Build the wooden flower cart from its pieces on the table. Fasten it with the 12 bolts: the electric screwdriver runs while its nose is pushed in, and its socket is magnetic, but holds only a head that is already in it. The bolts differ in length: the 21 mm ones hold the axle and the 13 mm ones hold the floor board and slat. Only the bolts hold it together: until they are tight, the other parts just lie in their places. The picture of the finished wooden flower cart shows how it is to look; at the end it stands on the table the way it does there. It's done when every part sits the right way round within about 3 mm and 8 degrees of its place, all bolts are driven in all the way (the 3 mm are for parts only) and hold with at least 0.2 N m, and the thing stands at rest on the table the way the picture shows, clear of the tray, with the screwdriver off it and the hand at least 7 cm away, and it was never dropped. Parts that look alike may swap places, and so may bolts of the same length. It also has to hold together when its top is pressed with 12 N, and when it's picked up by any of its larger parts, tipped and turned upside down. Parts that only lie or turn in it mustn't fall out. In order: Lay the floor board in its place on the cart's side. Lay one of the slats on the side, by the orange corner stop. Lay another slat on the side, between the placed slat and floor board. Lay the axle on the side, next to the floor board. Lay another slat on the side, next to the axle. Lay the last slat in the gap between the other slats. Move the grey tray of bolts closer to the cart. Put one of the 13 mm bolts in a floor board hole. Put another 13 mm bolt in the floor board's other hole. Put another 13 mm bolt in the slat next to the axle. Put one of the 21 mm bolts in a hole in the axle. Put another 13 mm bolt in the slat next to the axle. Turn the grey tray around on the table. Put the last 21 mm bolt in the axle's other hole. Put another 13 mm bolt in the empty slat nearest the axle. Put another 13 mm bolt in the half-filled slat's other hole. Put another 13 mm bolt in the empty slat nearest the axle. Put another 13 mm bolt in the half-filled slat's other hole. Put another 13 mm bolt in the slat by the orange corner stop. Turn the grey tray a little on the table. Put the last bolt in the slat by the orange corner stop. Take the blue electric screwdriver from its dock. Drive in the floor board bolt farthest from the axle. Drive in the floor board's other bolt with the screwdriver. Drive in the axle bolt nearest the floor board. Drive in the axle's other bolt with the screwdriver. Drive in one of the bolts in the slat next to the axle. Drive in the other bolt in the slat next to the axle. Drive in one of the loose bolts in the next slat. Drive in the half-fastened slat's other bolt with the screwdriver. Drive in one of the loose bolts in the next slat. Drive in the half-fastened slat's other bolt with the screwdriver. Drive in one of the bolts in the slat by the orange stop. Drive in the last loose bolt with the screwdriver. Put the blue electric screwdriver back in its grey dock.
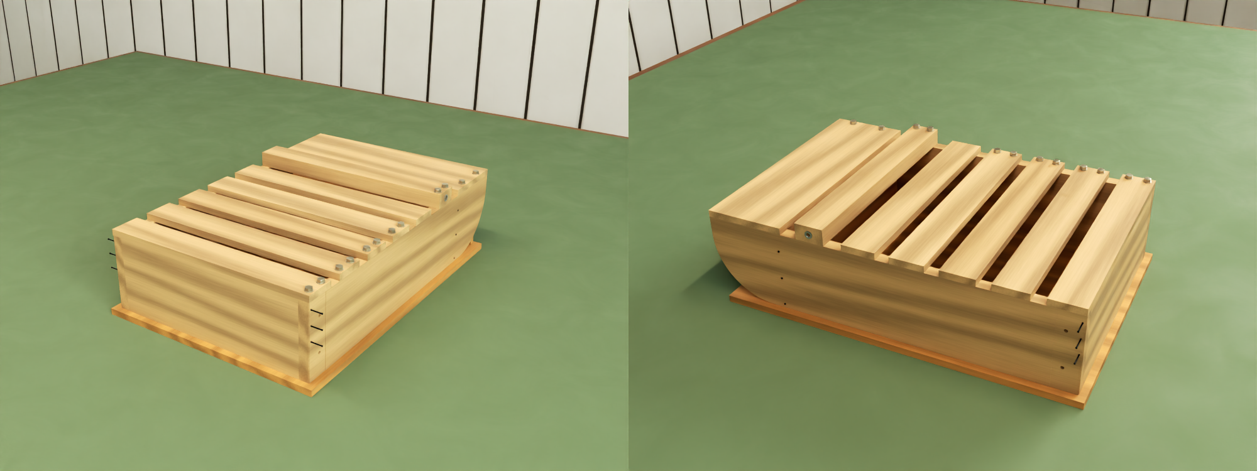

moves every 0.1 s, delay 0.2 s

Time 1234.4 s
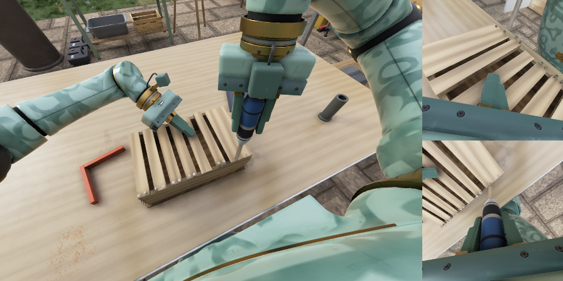C557 R517556294498598479600500491032e579531330 L487590315574557465457500410000e412549272 E476557

hold
hold
hold
hold
hold
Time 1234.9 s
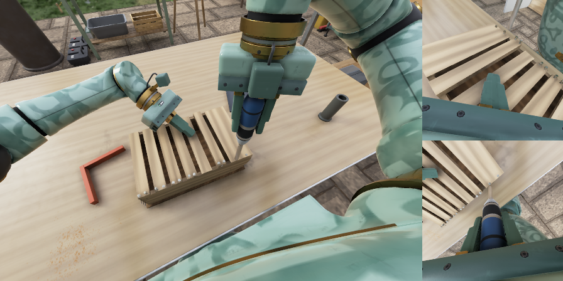C557 R517556294498598479600500491032e579531330 L487590315574557465457500410000e412549272 E476557

hold
hold
hold
hold
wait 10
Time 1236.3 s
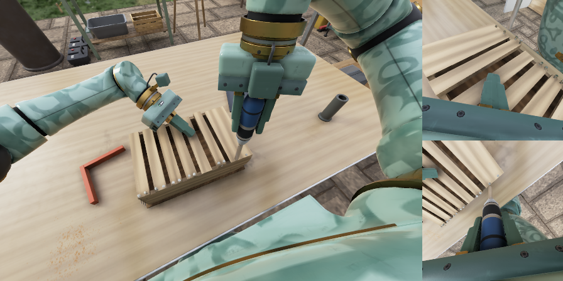C557 R517556294498598479600500491032e579531330 L487590315574557465457500410000e412549272 E476557

hold
hold
R500500502
R501502503
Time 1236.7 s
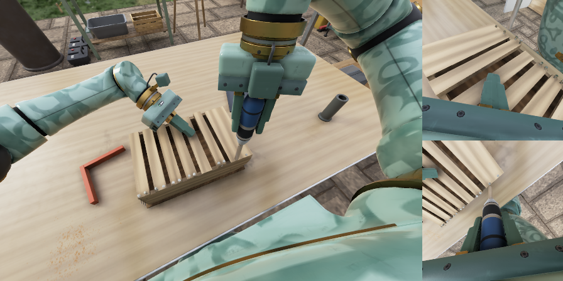C557 R517556294498598479600500491032e579531330 L487590315574557465457500410000e412549272 E476557

R502502504
R502502505
R501502504
R500503502
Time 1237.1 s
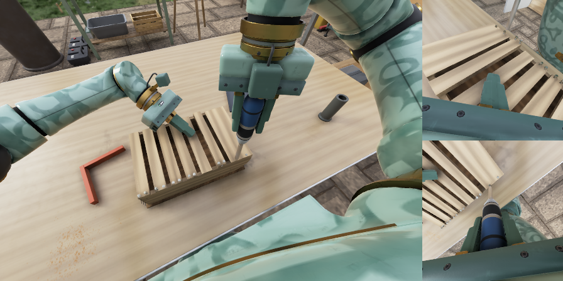C557 R517557295498598479600500491032e581532329 L487590315574557465457500410000e412549272 E476557

R500502500
R501502500
R500501500
R500502500
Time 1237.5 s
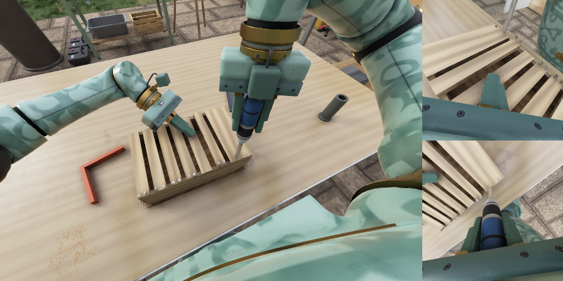C557 R518558296498598479600500491032e581533329 L487590315574557465457500410000e412549272 E476557

hold
R500502500
hold
hold
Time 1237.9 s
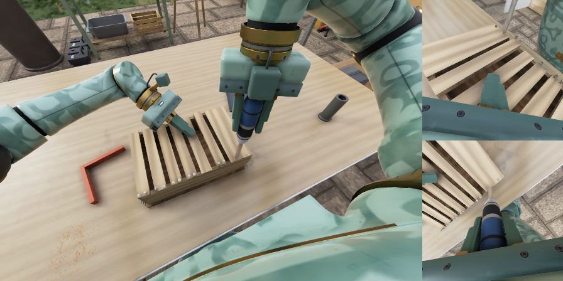C557 R518558296498598479600500491032e581533329 L487591316574557465457500410000e412549272 E476557

hold
hold
hold
hold
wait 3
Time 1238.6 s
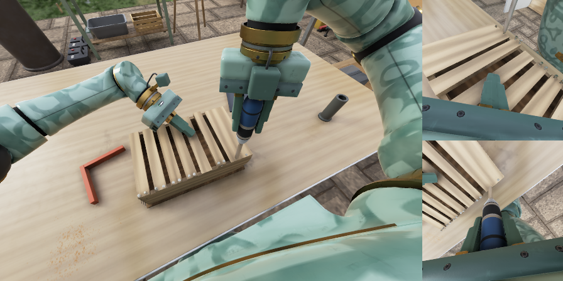C557 R518558296498598479600500491032e581533329 L487590316574557465457500410000e412549272 E476557

hold
hold
hold
hold
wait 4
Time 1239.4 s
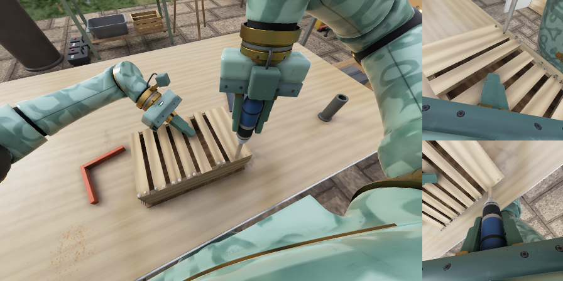C557 R518558296498598479600500491032e581533329 L487590315574557465457500410000e412549272 E476557

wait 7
R500502500
R500503500
hold
R500503500
R500504500
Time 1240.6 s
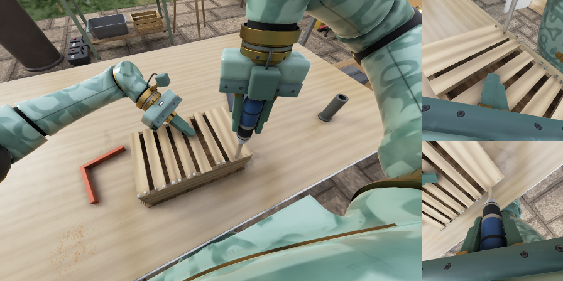C557 R518559296498598479600500491032e581533329 L487591316574557465457500410000e412549272 E476557

hold
hold
hold
R500503500
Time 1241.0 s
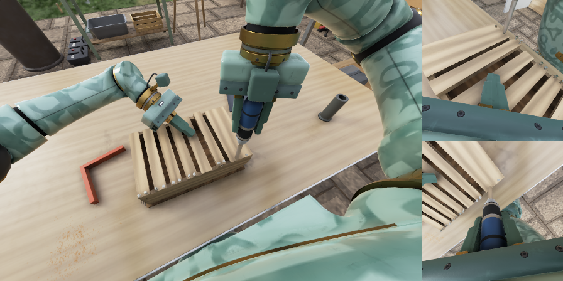C557 R518559296498598479600500491032e582533329 L487590315574557465457500410000e412549272 E476557

R500504500
hold
hold
R500503500
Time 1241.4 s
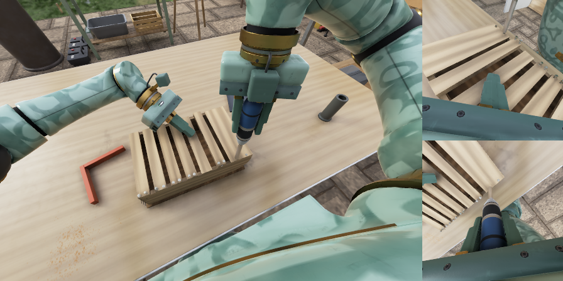C557 R518560296498598479600500491032e582533329 L487591316574557465457500410000e412549272 E476557

R500504500
hold
hold
hold
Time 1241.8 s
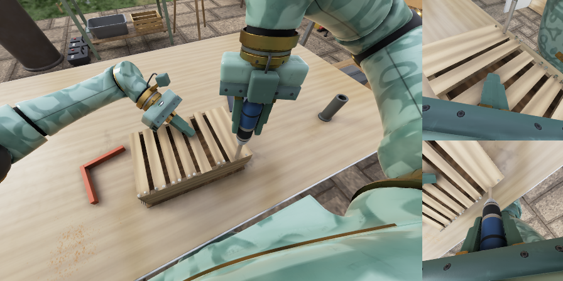C557 R518560296498598480600500491032e582534329 L487591316574557465457500410000e412549272 E476557

R500504501
hold
hold
R500503500
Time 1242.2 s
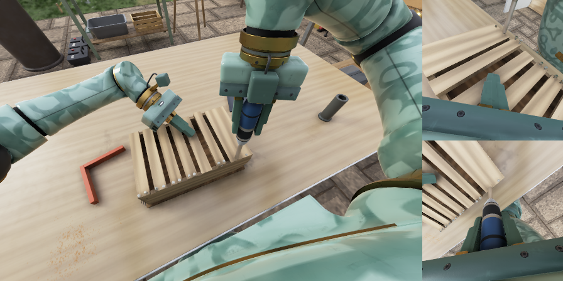C557 R518560296498598479600500491032e582534329 L487591316574557465457500410000e412549272 E476557

hold
R500504500
hold
hold
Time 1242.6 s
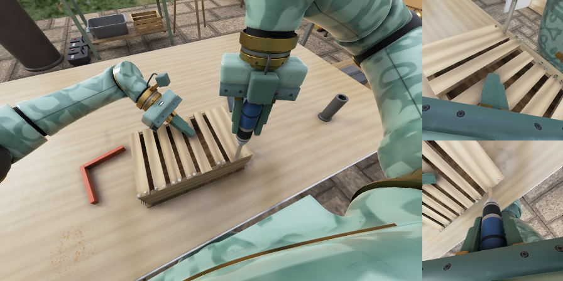C557 R518560296498598479600500491032e582534329 L487591316574557465457500410000e412549272 E476557

hold
hold
R500504500
hold
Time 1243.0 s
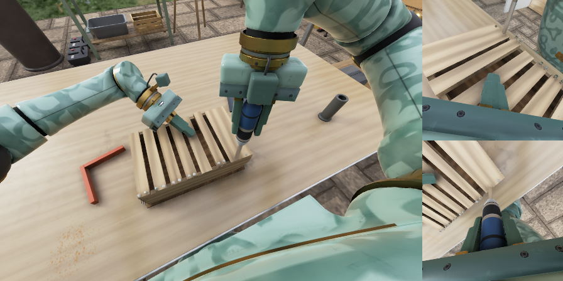C557 R518560296498598479600500491032e582534329 L487591316574557465457500410000e412549272 E476557

hold
hold
hold
hold
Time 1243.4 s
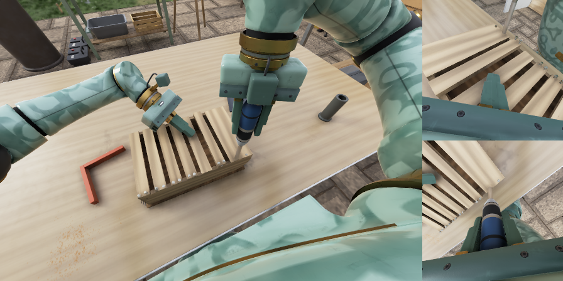C557 R518561296498598479600500491032e582534329 L487591316574557465457500410000e412549272 E476557

R500504500
hold
hold
hold
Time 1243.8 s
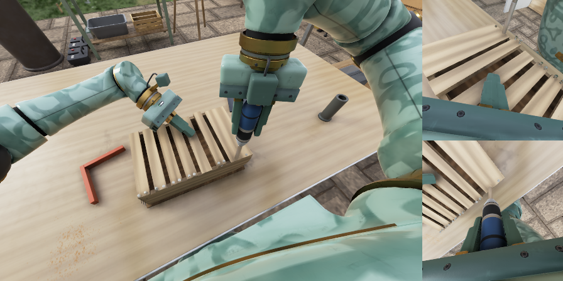C557 R518561296498598480600500491032e582534329 L487591316574557465457500410000e412549272 E476557

hold
hold
R500504501
hold
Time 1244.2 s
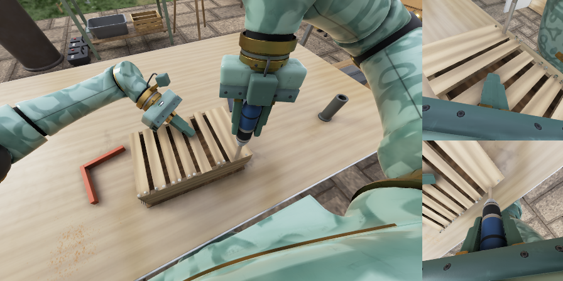C557 R518561296498598480600500491032e582534329 L487591316574557465457500410000e412549272 E476557

hold
hold
R500504500
hold
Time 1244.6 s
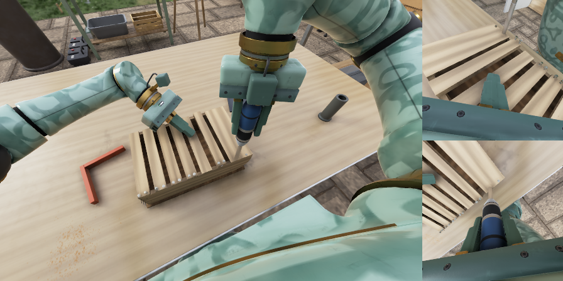C557 R518561296498598479600500491032e582534329 L487591316574557465457500410000e412549272 E476557

hold
hold
hold
hold
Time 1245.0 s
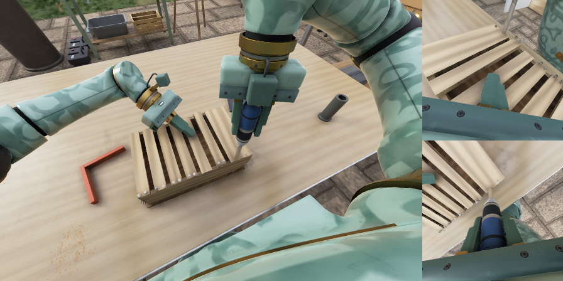C557 R518561296498598479600500491032e582534329 L487591316574557465457500410000e412549272 E476557

hold
hold
Re505492498
hold
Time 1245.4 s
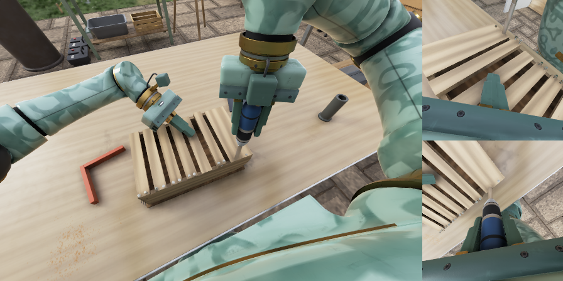C557 R518561296498598479600500491032e582534329 L487591316574557465457500410000e412549272 E476557

hold
hold
R500503501
R500502501
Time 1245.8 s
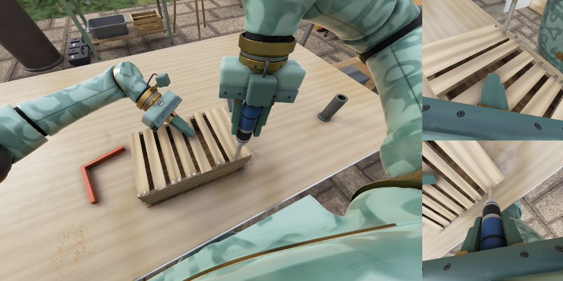C557 R517561296498598479600500491032e583532329 L487591316574557465457500410000e412549272 E476557

R500499501
R500496501
R500493501
R500488500
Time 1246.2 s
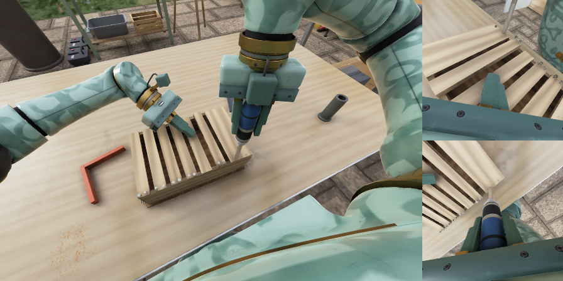C557 R518560296498598479600500491032e583532329 L487591316574557465457500410000e412549272 E476557

R499485499
R497487498
R493490497
R489493494
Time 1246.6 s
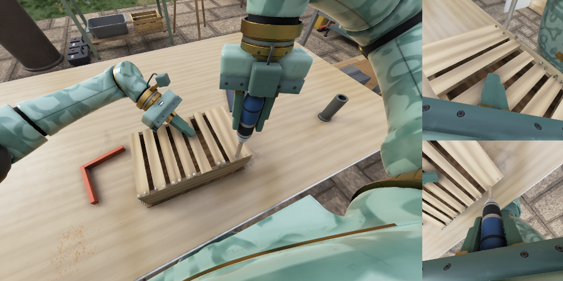C557 R517556296498598480600500491032e581528329 L487591315574557465457500410000e412549272 E476557

R486497492
R484500491
R485500492
R489500494
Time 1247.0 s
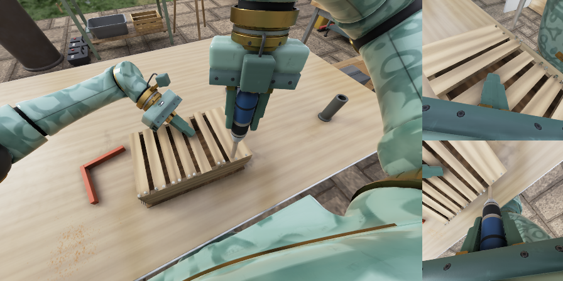C557 R512554293499598480600500491032e573528331 L487591316574557465457500410000e412549272 E476557

R494499497
hold
hold
hold
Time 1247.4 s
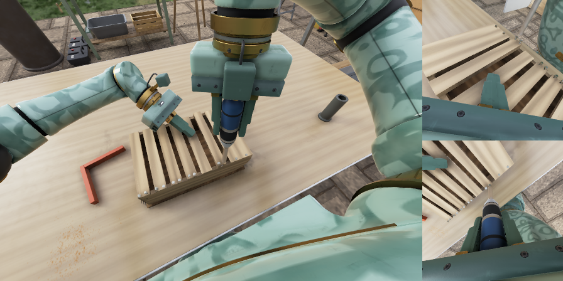C557 R508554291498598479600500491032e569528331 L487591316574557465457500410000e412549272 E476557

hold
hold
hold
hold
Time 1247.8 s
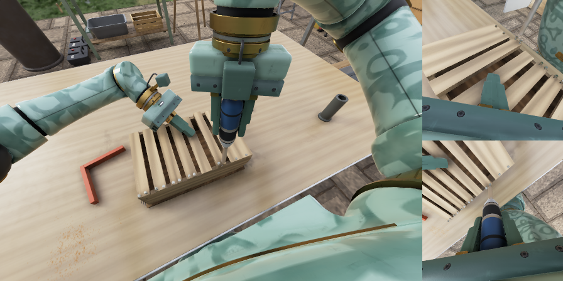C557 R508554291498598479600500491032e569528331 L487591316574557465457500410000e412549272 E476557

hold
hold
hold
hold
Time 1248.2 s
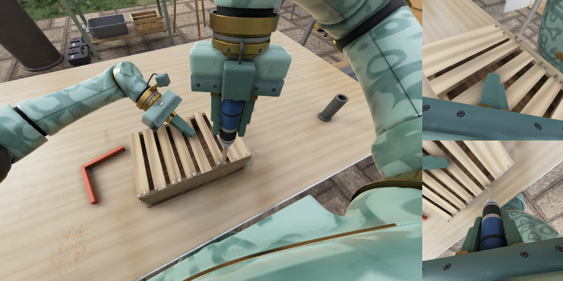C557 R508554291498598479600500491032e569528331 L487591316574557465457500410000e412549272 E476557

hold
hold
hold
hold
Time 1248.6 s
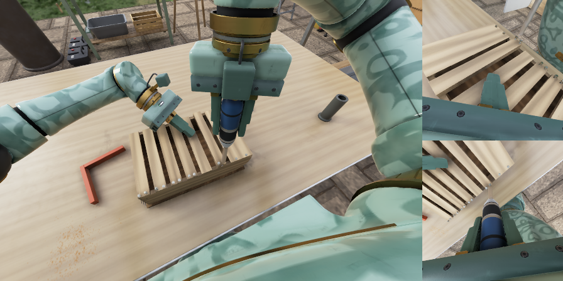C557 R508554291498598479600500491032e569528331 L487591316574557465457500410000e412549272 E476557

hold
hold
hold
hold
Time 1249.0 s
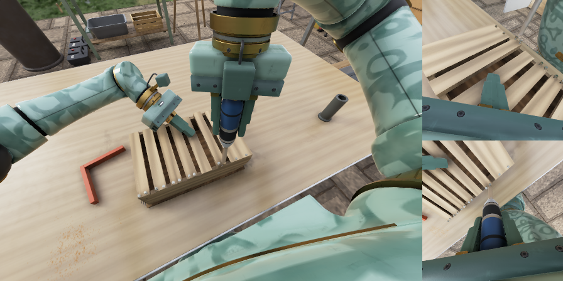C557 R508554291498598479600500491032e569528331 L487591316574557465457500410000e412549272 E476557

hold
hold
hold
hold
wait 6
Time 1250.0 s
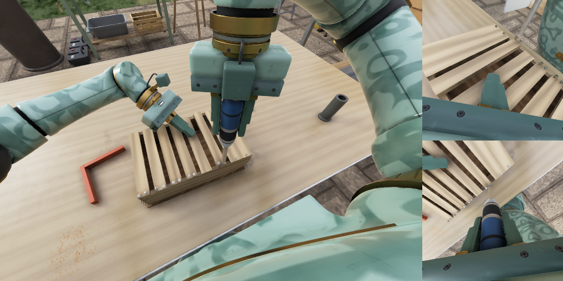C557 R508554291498598479600500491032e569528331 L487591316574557465457500410000e412549272 E476557

hold
hold
hold
hold
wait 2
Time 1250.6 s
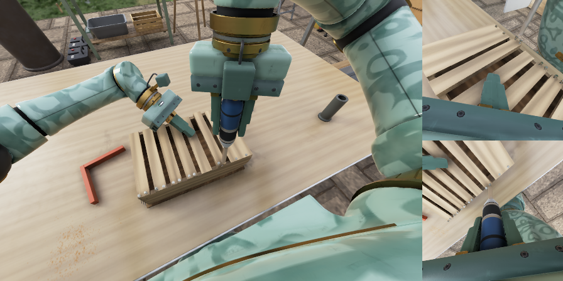C557 R508554291498598479600500491032e569528331 L487591316574557465457500410000e412549272 E476557

hold
hold
hold
hold
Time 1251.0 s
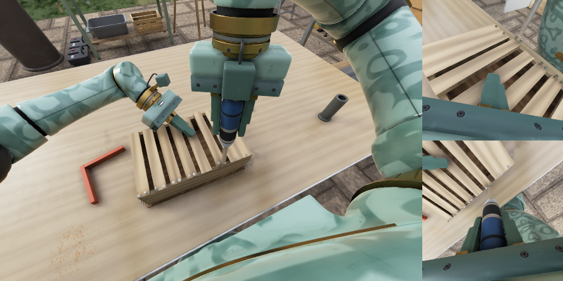C557 R508554291498598479600500491032e569528331 L487591316574557465457500410000e412549272 E476557

hold
hold
hold
hold
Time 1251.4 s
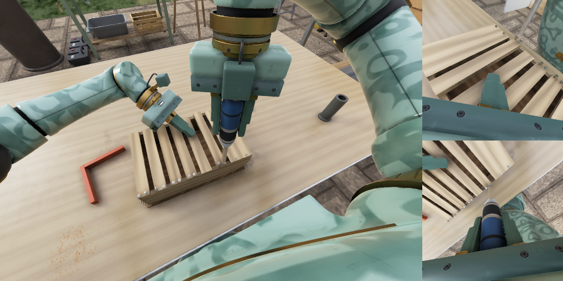C557 R508554291498598479600500491032e569528331 L487591316574557465457500410000e412549272 E476557

hold
hold
hold
hold
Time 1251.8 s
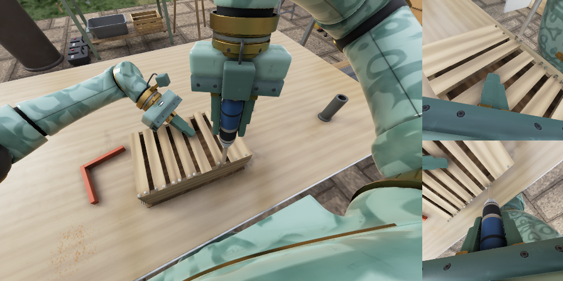C557 R508554291498598479600500491032e569528331 L487591316574557465457500410000e412549272 E476557

hold
hold
hold
hold
hold
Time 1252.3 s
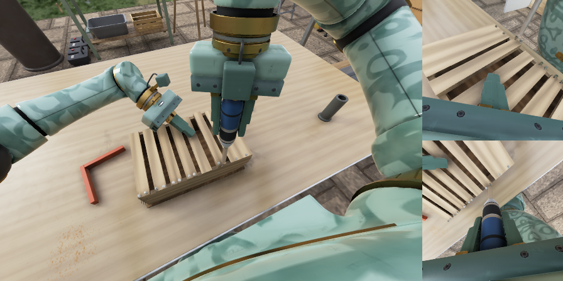C557 R508554291498598479600500491032e569528331 L487591316574557465457500410000e412549272 E476557

hold
hold
hold
hold
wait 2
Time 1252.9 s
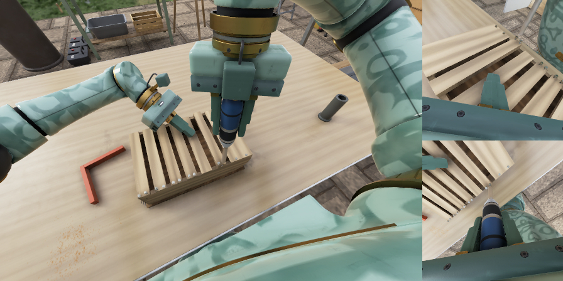C557 R508554291498598479600500491032e569528331 L487591316574557465457500410000e412549272 E476557

hold
hold
hold
hold
hold
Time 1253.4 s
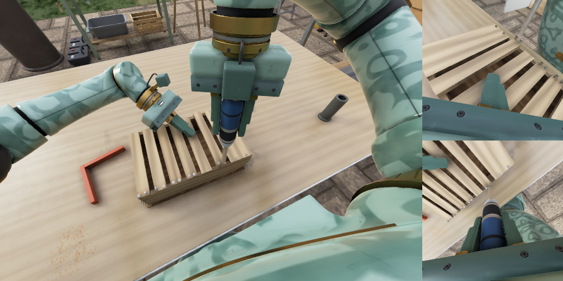C557 R508554291498598479600500491032e569528331 L487591316574557465457500410000e412549272 E476557

hold
hold
hold
hold
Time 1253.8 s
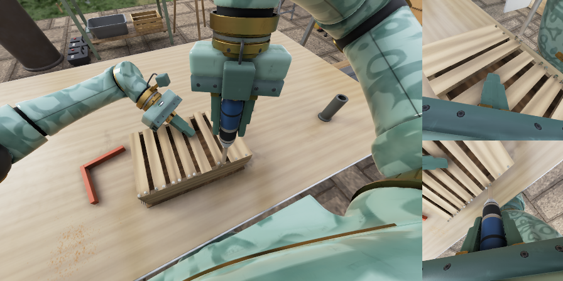C557 R508554291498598479600500491032e569528331 L487591316574557465457500410000e412549272 E476557

hold
hold
hold
hold
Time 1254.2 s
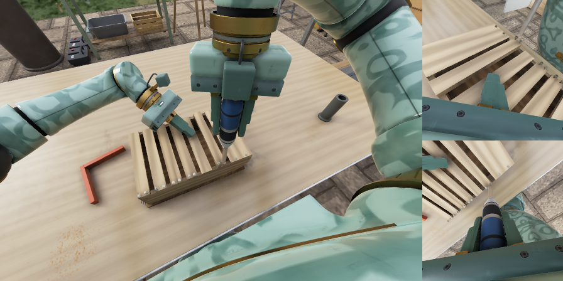C557 R508554291498598479600500491032e569528331 L487591316574557465457500410000e412549272 E476557

hold
hold
hold
hold
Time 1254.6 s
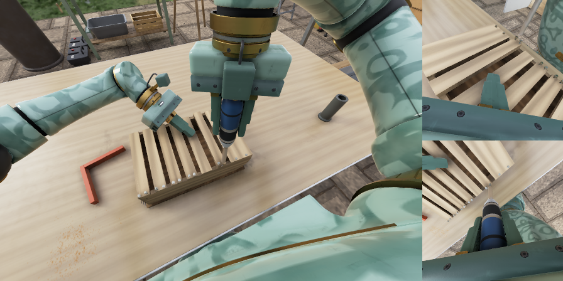C557 R508554291498598479600500491032e569528331 L487591316574557465457500410000e412549272 E476557

hold
hold
hold
hold
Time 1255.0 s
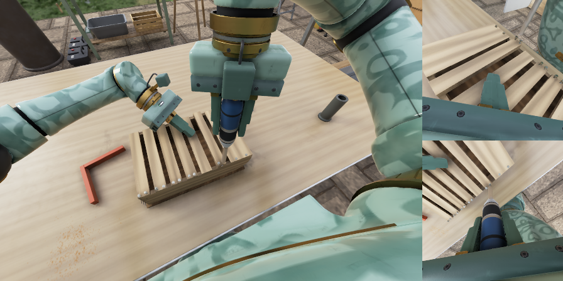C557 R508554291498598479600500491032e569528331 L487591316574557465457500410000e412549272 E476557

hold
hold
hold
hold
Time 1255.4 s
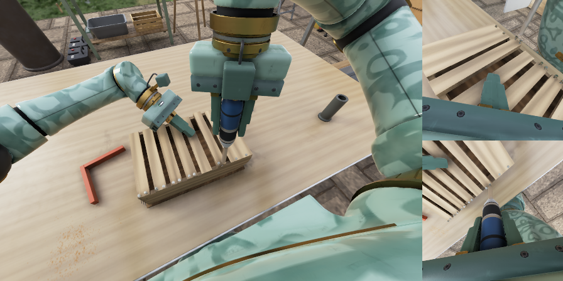C557 R508554291498598479600500491032e569528331 L487591316574557465457500410000e412549272 E476557

hold
hold
hold
hold
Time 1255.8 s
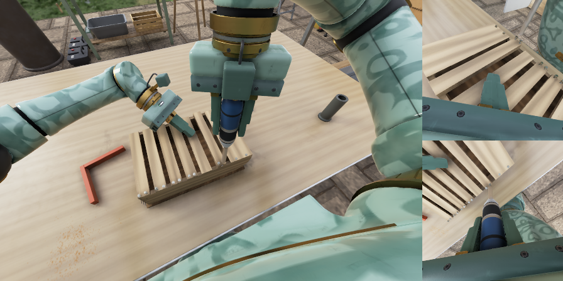C557 R508554291498598479600500491032e569528331 L487591316574557465457500410000e412549272 E476557

hold
hold
hold
hold
hold
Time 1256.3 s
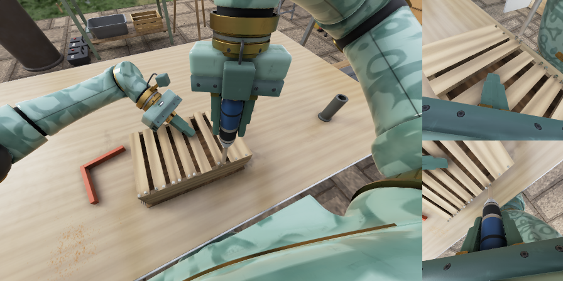C557 R508554291498598479600500491032e569528331 L487591316574557465457500410000e412549272 E476557

hold
hold
hold
hold
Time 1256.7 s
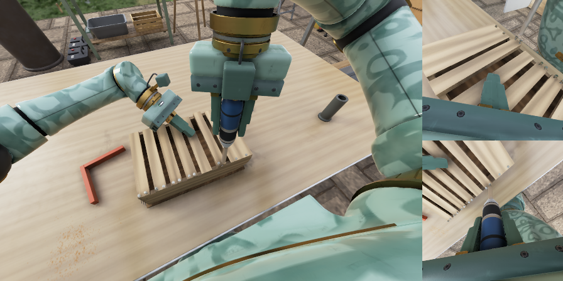C557 R508554291498598479600500491032e569528331 L487591316574557465457500410000e412549272 E476557

hold
hold
hold
hold
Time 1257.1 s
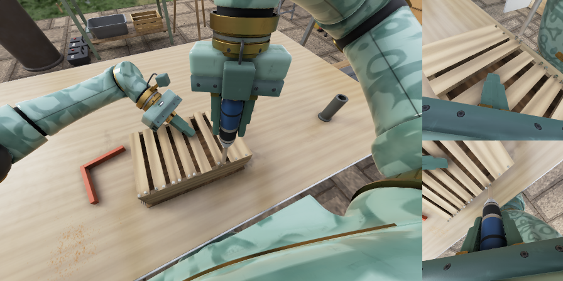C557 R508554291498598479600500491032e569528331 L487591316574557465457500410000e412549272 E476557

hold
hold
hold
hold
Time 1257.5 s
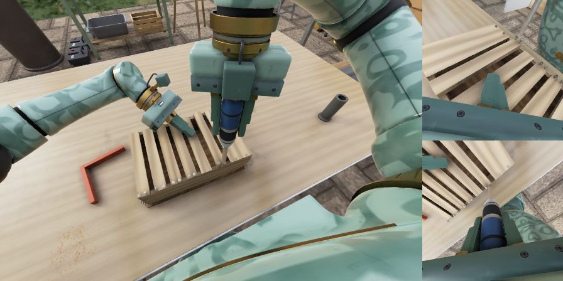C557 R508554291498598479600500491032e569528331 L487591316574557465457500410000e412549272 E476557

hold
hold
R501501502
R501502503
